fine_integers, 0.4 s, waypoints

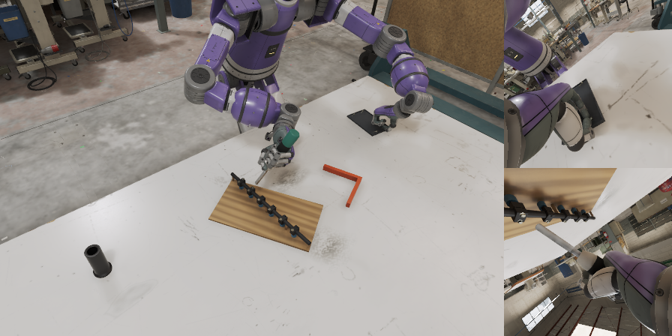R 577 -409 963, 16 -95 27, 94 6 -33, 0, tips 35 64 103, 20 37 68, 5 37 68, -10 34 61. L 496 217 760, -3 0 -100, 100 -1 -3, 0, tips 18 -40 104, 19 -54 106, 6 -43 70, -10 -41 62. Base. Camera 1149 -800 1596, -61 39 -69, 53 85 1
57699,-40872,96291,7317,12571,-14824,0,3514,6381,10269,1958,3742,6797,531,3655,6752,-969,3431,6112,49588,21713,76030,-22179,-22000,282,0,1801,-3994,10444,1925,-5422,10595,610,-4328,7038,-1014,-4067,6219,0,0,0

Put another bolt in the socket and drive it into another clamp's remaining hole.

57684,-40873,96349,7356,12618,-14792,0,3416,6448,10199,2106,4642,5696,627,4455,5952,-1063,4414,5383,49132,21694,75819,-22180,-22005,285,0,1820,-4074,10454,1919,-5363,10613,614,-4305,7168,-1014,-4053,6445,6,14,-1
